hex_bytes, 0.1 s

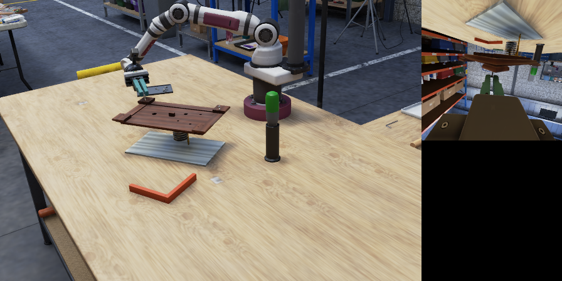R -250 518 1402, 31 11 -94, 95 1 32, 6. Camera 667, -3 45 89, 100 6 0

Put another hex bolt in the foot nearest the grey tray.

7FB8017F7800800800FFD
